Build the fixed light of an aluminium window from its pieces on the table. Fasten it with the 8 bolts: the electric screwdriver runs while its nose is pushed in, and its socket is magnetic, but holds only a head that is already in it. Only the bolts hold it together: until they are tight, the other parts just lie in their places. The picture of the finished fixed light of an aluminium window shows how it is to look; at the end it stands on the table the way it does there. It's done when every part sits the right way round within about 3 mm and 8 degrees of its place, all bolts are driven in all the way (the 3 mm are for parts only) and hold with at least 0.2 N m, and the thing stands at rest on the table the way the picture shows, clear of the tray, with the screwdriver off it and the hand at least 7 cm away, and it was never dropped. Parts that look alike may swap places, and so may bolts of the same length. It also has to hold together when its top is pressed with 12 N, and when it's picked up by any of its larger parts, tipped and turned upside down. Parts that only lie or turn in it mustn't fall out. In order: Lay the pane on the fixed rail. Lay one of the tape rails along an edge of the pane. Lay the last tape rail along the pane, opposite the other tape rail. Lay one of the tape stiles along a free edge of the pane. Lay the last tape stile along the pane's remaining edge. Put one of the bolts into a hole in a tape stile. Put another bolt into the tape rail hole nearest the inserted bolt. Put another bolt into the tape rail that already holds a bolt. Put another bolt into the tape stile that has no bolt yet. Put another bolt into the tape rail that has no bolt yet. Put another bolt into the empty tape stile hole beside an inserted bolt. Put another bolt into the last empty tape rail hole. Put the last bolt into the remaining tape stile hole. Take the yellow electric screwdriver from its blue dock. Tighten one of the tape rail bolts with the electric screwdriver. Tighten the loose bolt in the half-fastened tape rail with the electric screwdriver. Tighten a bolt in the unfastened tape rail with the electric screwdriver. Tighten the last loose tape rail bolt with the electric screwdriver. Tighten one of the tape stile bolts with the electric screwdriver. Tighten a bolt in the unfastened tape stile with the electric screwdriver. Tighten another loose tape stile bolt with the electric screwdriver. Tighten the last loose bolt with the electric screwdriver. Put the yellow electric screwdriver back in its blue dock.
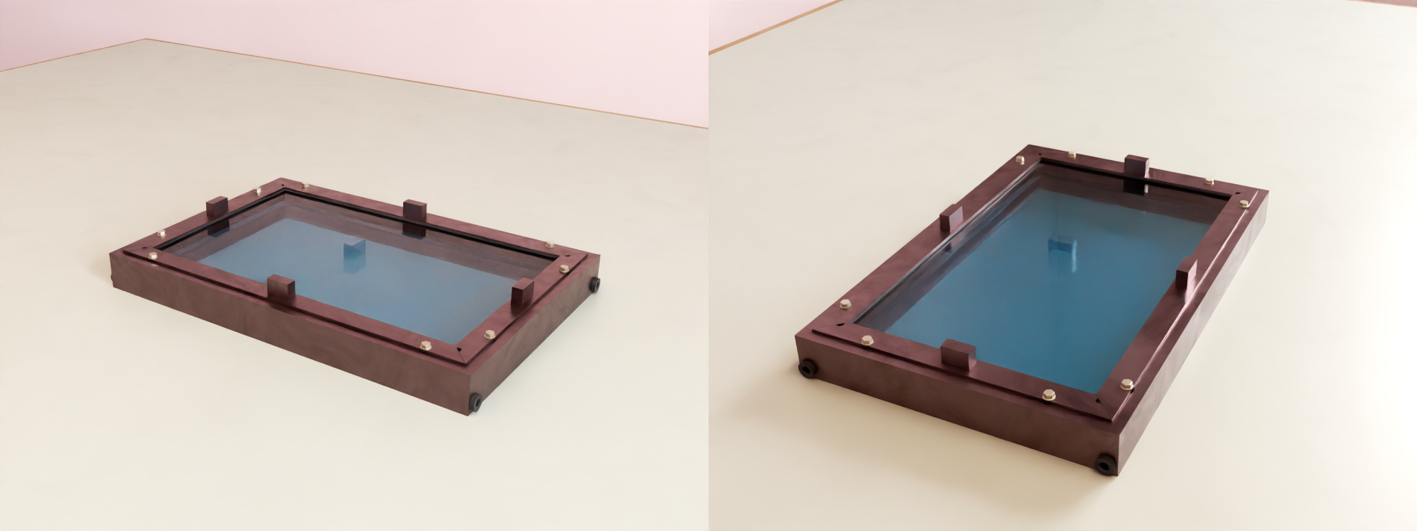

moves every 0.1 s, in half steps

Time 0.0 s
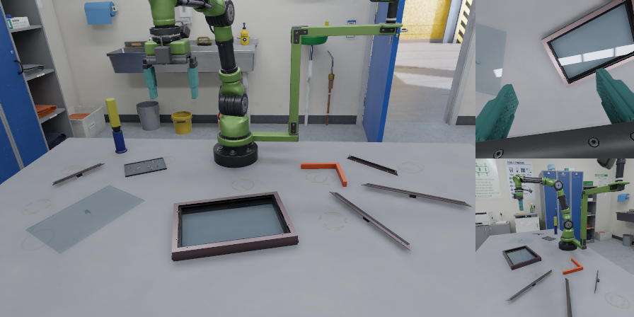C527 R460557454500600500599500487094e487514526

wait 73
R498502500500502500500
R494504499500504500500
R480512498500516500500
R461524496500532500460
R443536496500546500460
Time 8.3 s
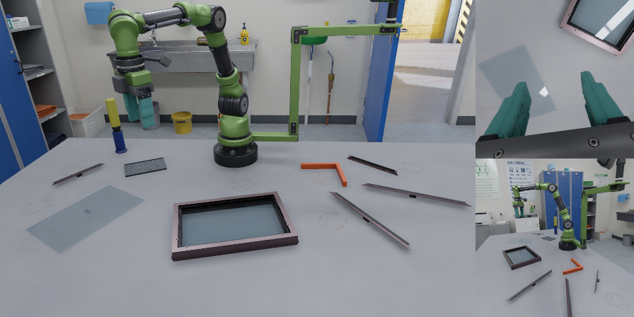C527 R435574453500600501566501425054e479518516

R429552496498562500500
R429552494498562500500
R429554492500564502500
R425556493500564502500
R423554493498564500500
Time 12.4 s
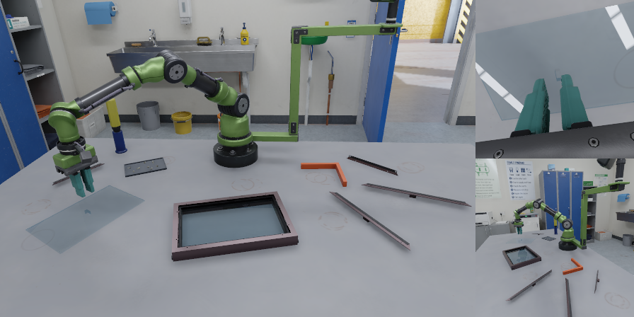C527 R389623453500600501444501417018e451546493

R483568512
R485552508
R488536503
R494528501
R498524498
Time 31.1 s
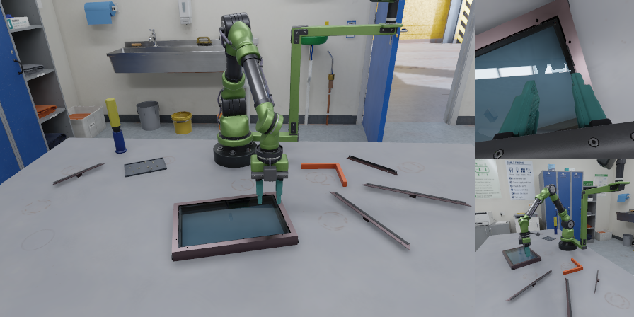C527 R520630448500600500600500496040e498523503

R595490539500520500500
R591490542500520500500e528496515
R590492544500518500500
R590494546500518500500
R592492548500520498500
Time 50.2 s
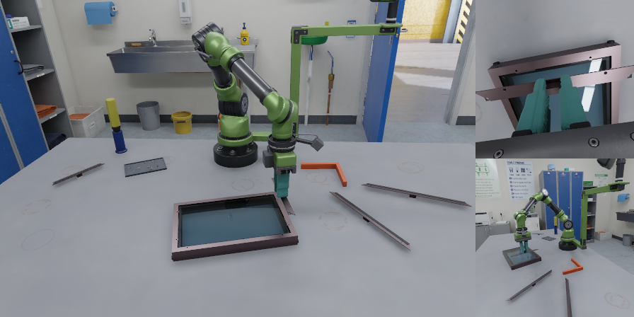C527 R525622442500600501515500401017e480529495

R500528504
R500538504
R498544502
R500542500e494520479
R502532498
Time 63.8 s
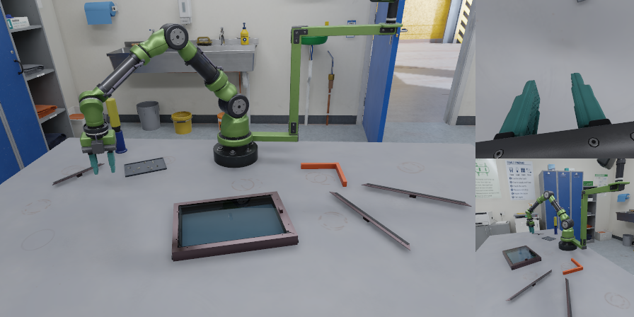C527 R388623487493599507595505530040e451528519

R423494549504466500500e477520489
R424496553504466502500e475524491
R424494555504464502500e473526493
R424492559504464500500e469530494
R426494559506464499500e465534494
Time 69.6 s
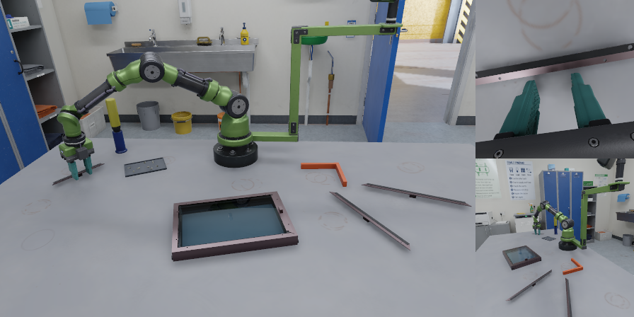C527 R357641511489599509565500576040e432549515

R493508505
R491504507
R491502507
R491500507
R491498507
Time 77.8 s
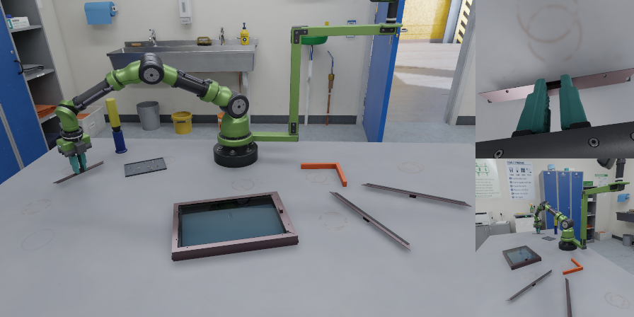C527 R354637514489599508560500580017e432550514

R580484442500482498500
R579484438500482498500e559450473
R579486438500484498500
R581486438500484498500
R582488440500482498500
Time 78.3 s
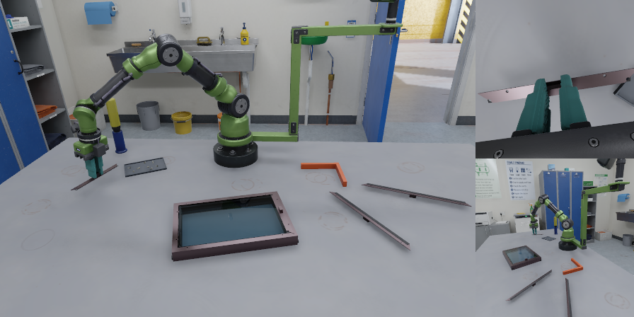C527 R378633495488599506544500590017e448536507

R580488440500482500500
R580488440500482500500
R581490438500482498500
R581494436500482498500
R583492434500482500500e551484488
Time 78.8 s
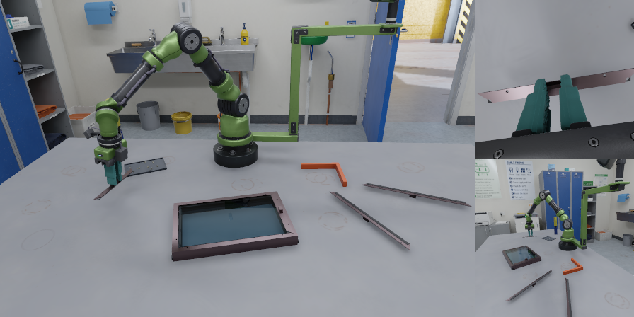C527 R401630478487599503528500596017e463528505

R585490434500482500500
R581488434500484500500
R579488436500484498500
R577486437500482498500
R577486439500482500500
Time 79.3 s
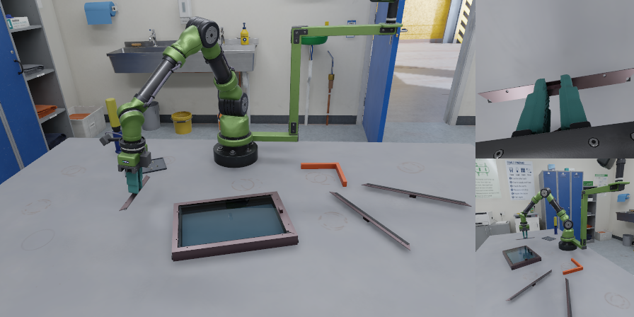C527 R421627461487599501513500599017e475525503

R580486440500482500500
R584488440500482500500
R581488438500482500500
R581486438500482500500e537504486
R579486438500482500500
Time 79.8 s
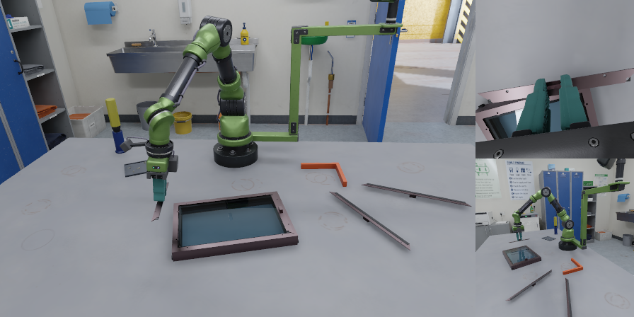C527 R446623442486599499494500600017e485524501

R578486441500484500500
R563488450500486500500
R542490461498490500500
R524496477498494500500
R511498493
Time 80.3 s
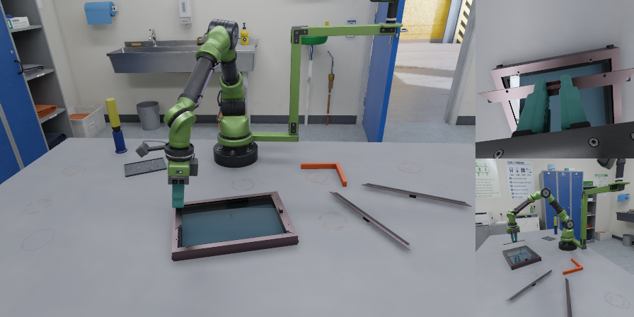C527 R458620432486599497484500599017e490526497

R502498498
hold
hold
hold
R500500500
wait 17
R500504500
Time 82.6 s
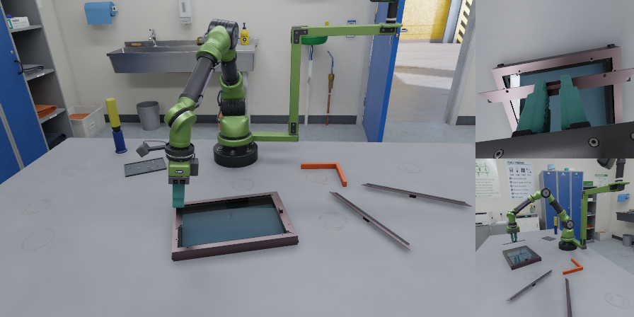C527 R458620431486599497484500599017e490526497

R498510500
R496522500
R492534501
R492542501
R494546499500500502500
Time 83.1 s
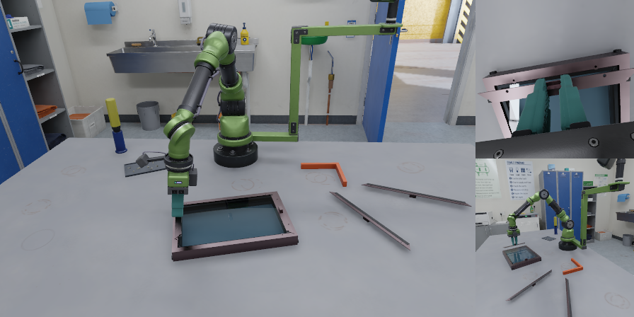C527 R457629432486599497484500599017e489528494

R494536499
R498522498
R500514500
R500510500
R500506500
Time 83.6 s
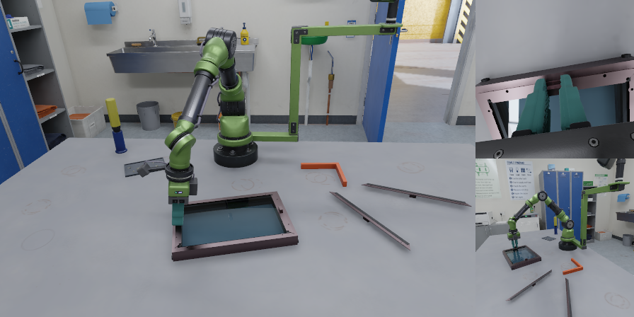C527 R456634431485599498484500599017e488531491

R500504500
R500504500
R498504498
hold
hold
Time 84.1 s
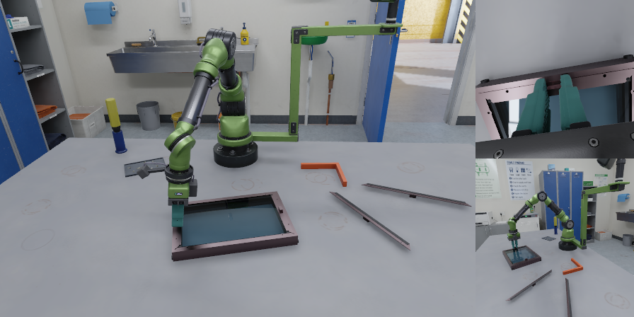C527 R456635431485599497484500599017e488531491

R500500498
R502500498
R504500500
R504500502
R502502502
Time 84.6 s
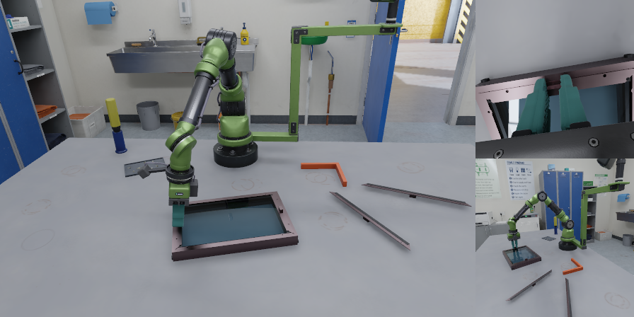C527 R456635431485599497484500599017e488531491

R500502502
hold
R500504502
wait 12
R500502500
hold
R500500500502500500515
R500500500500500500513
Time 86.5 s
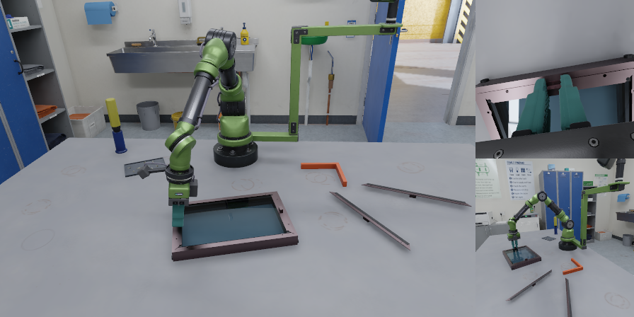C527 R456635431485599497484500599017e488532491

R500500500500500500500
hold
R498500500
hold
hold
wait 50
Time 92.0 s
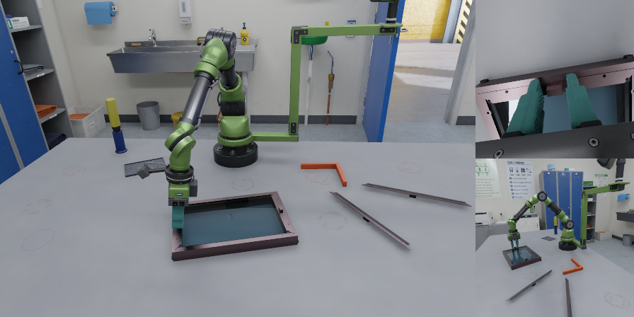C527 R456635431485599497484500599030e488532491

R502492500
R502484502
R506482501500502500500
R514484502500506498510
R539486506498514498500
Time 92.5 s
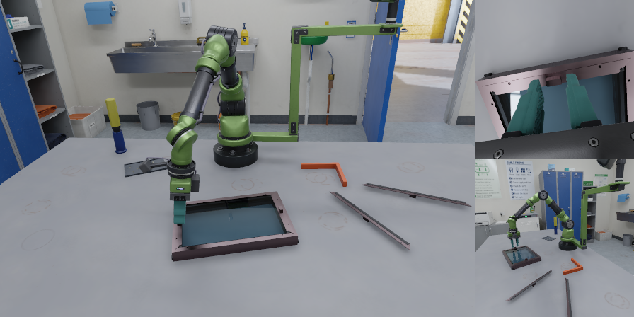C527 R459631432486599497487501599031e489530493

R566488511496524496500
R584488516496530496500
R595488519498534496500e549484525
R597488523497538494500
R598488525495538494500
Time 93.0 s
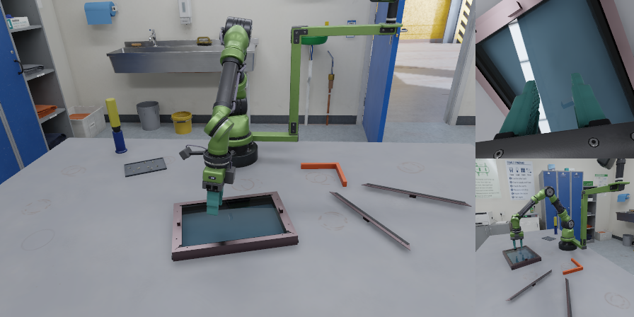C527 R481628436488599497515504599040e500525499

R598488525495538494500
R598486525497538494500
R599484525497538494500
R599484523497538494500
R601484523497538494500e537496526
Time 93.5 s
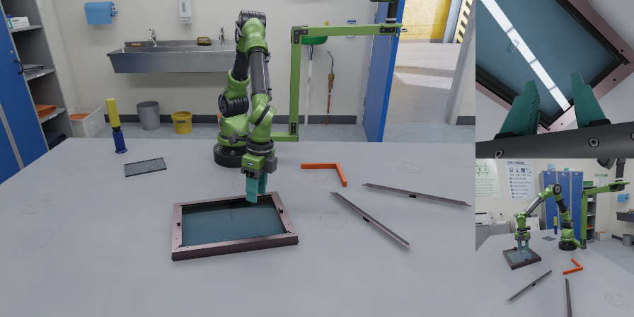C527 R508624442492600497550507586040e509522508

R603484522497538494500
R603488520497538494500
R601492517497538494500
R599492517499538494500e527506507
R599488521499538494500e514506502
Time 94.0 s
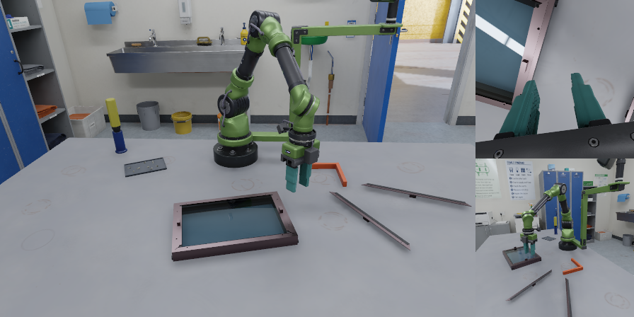C527 R540620448496600497580505560040e519523513

R599490521500538496500e510506497
R599490521500538496500
R601490521499538494500e519512494
R603488522499536494500e515514486
R599486523499538494500e518516486
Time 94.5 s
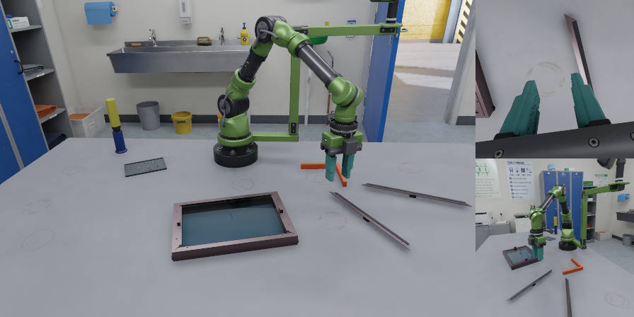C527 R568617454498600497596502527040e524526511

R597484523499538494500e523518489
R597484523499538494500e526524485
R601486523499538494500e532530478
R601486521501538494500e538536482
R599484521501538494500e540542481
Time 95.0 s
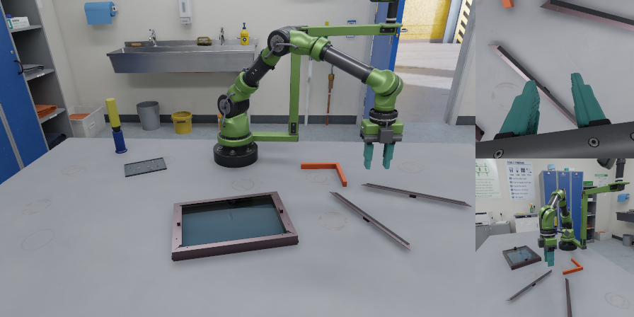C527 R596613460502600497600498491040e533533506

R599486525501538494500e542548481
R597488523501538494500e548556482
R591490522501534494500e551564488
R583492521501532494500e554568496
R562498515500524496500
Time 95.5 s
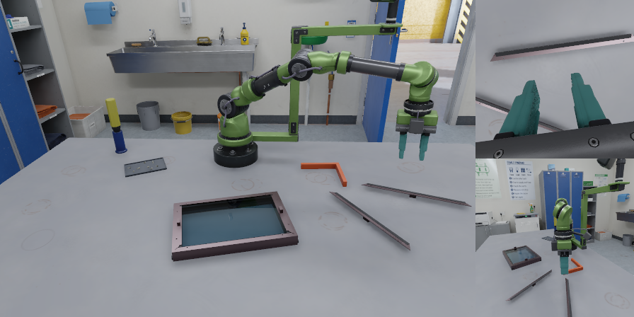C527 R619610466505600497592494461040e546550502

R537506508500514498500
R518512502e511526495
R508514499
R504510498
hold
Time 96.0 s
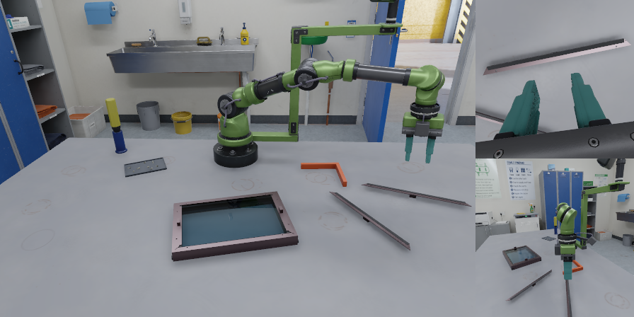C527 R624613467506600497589494455040e551557502

hold
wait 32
R500502498
R500508498e495502491
R499522494
R499538490
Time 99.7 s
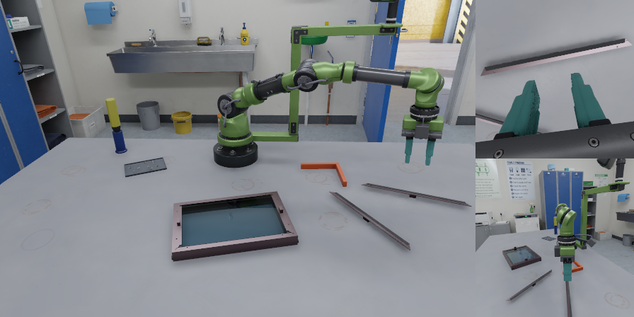C527 R624615466506600497589493455040e550558501

R501556488
R500566486
R498568484
R498564484
R500554486
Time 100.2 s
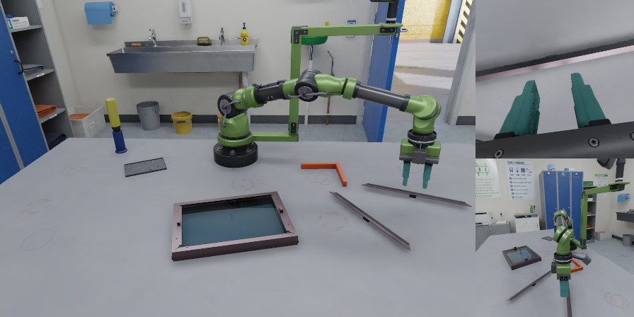C527 R624631462505600497589494455040e551565497

R501544488
R499532492
R498522496
R498518500
R500514502
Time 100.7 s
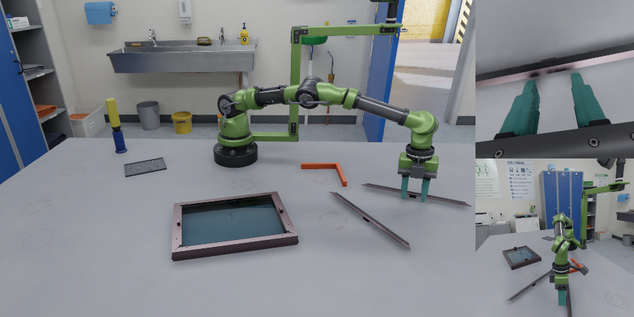C527 R624641460506600497589494455040e552569496

R503506506
R505500509
R505498511
R506500513
R507502511
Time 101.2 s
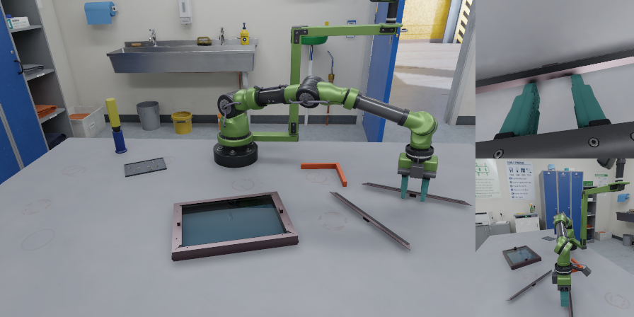C527 R625642463506600497589493455040e552569497

R507500511e500504498
R505500511
R505500511
R506500513
R506500513
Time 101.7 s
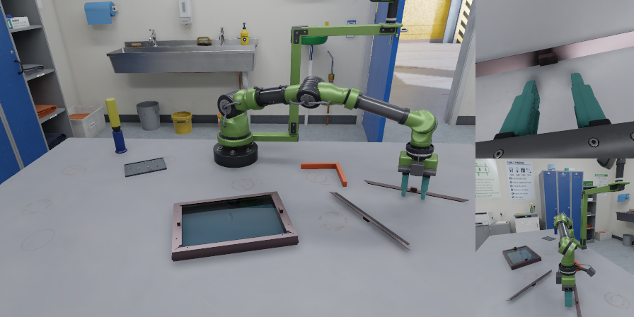C527 R626642466506600497589494455040e553569497

R507500511
R507500511
R505500509
R505500511
R508500513
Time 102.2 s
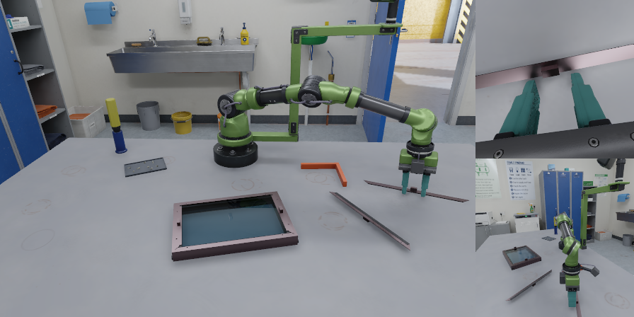C527 R628642469506600497589494455040e554569499

R508500515e500502498
R503500512
R501500508
hold
hold
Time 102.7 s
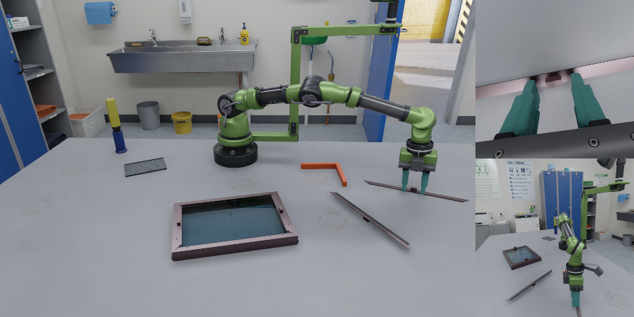C527 R629642472506600497589493455040e554569499

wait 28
R500500500500500500483
R502500502
R503502506
R503502510
R505502509
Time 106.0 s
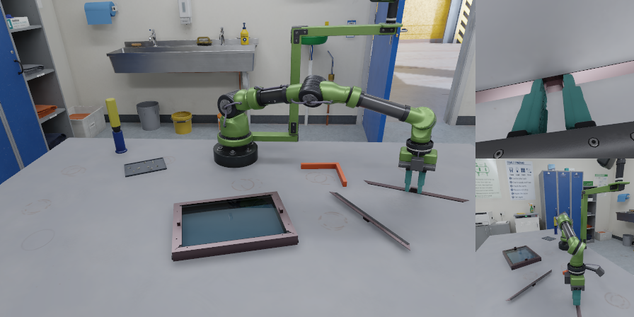C527 R630642473506600497589493455023e554569499

R505502506
hold
hold
R500500500500500500477
hold
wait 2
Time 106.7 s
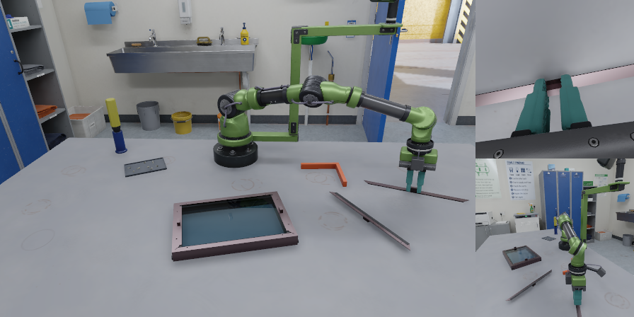C527 R630642474506600497589494455017e555569500

hold
hold
hold
hold
hold
hold
R500502500500500498500
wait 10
R502498498
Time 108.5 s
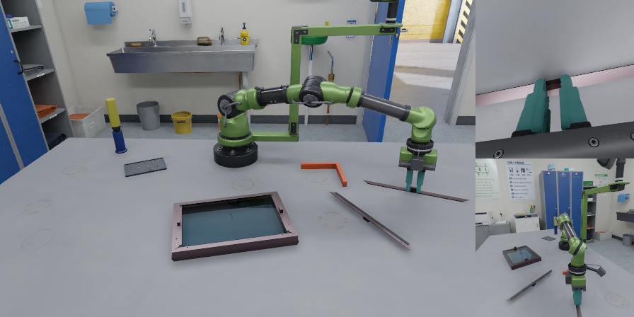C527 R630642474505600497589494455017e555569500

R502488498
R500472498
R496454498
R486450498500498500500
R461464496500494502500e461450478
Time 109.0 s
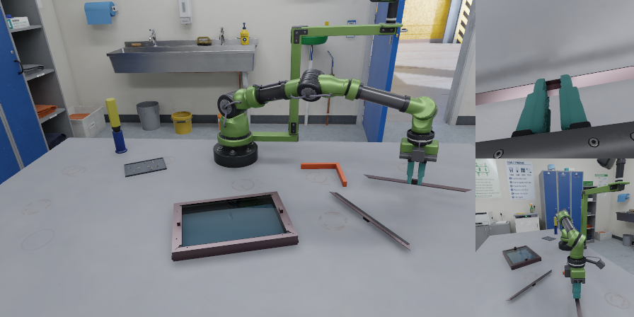C527 R629634473506600497589493456017e552563500

R437480495500492502500
R414488492500490502500
R400490491500488502500
R396490490500486502500
R396488488500486504500
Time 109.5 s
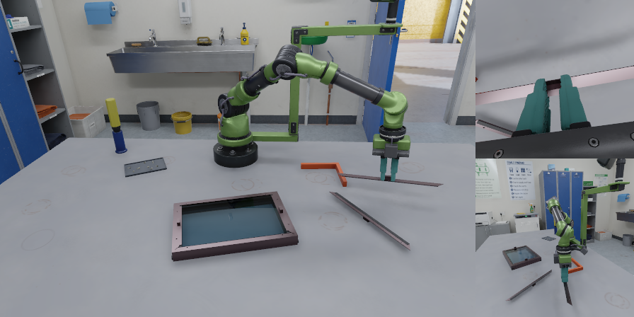C527 R605630471506600497594493466017e532544493

R396486488502488504500
R396484488502488504500e419454497
R396490488500486502500
R396494490500486502500
R396492490500488504500
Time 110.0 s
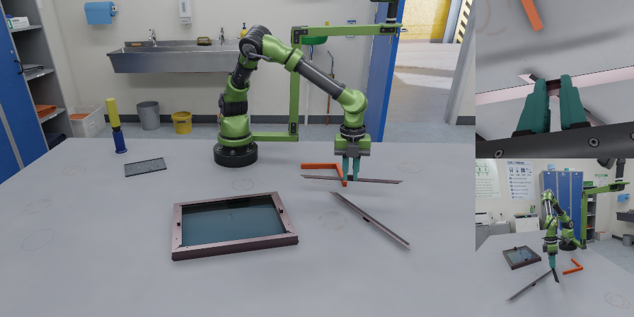C527 R576627468504600498597495478017e510531494

R396490488500488504500
R396488488500486502500
R396486486500486502500e433474530
R393486484500488504500
R394486486502488504500
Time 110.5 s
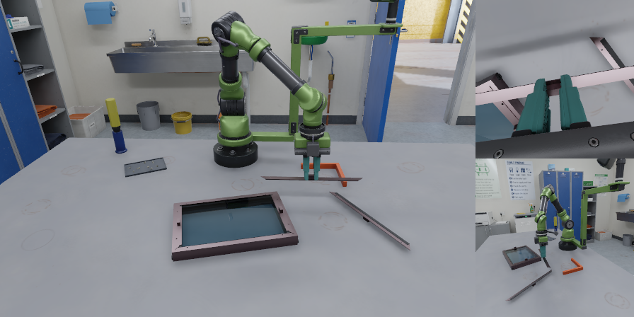C527 R547623465503600498599497490017e492522503

R396486488502486502500
R398488486500486502500
R399490483500488502500
R402490485500488504500
R400488487500486504500e474492533
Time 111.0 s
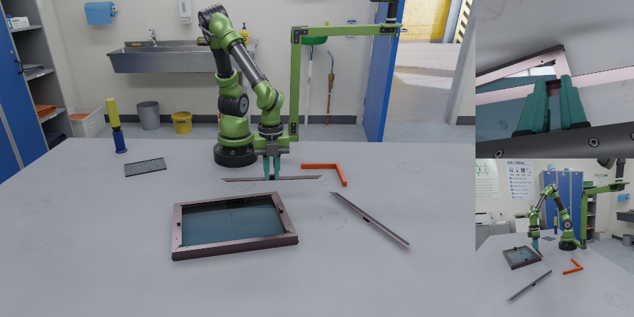C527 R518620462502600499600498502017e482517515

R398486488500486502500
R398488486500488502500
R406492487500488502500
R420500491500490502500
R441508497500494502500
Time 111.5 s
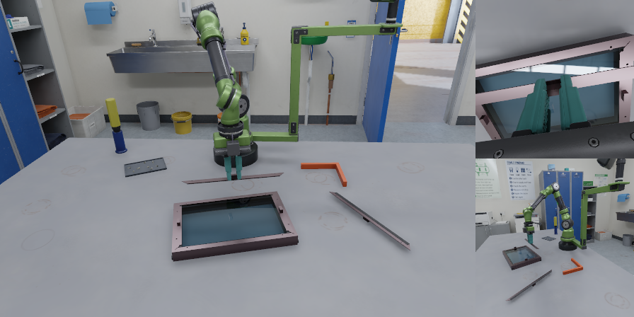C527 R494618459501600500599499513017e476517521

R468514500500496502500
R490516501
hold
hold
hold
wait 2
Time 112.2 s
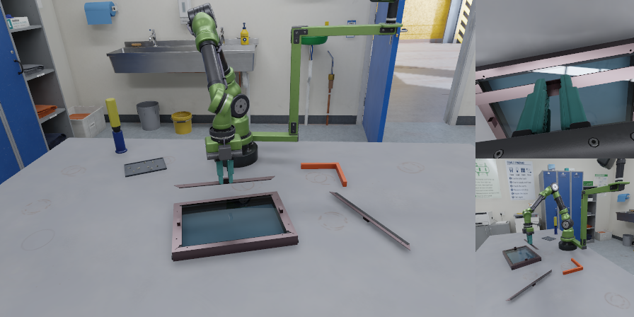C527 R488620459500600500599500516017e474517520

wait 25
R498504500
R498508500
R500520502
R500536502500500498500e475514479
R498544504500500496500
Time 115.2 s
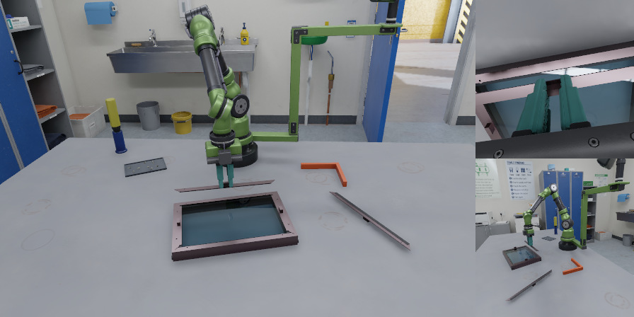C527 R488625459500600500599500516017e471519518

R498546504
R498538504500500498500
R500526502
R500516498
R500510498
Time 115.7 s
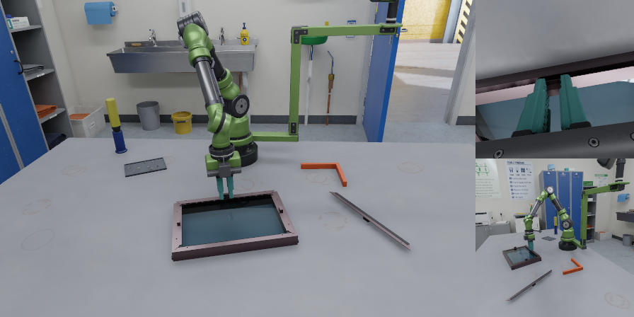C527 R487634460502600500599498516017e467522512

R500506498
R500506500
R500504500
hold
R502504498
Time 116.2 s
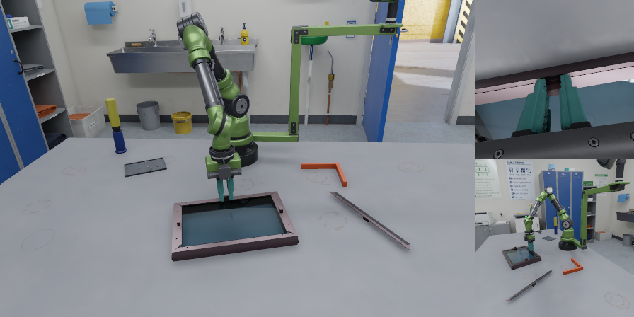C527 R487635459502600500599498516017e467523511

R502502498
R502502498
hold
R502502498
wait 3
R500502502
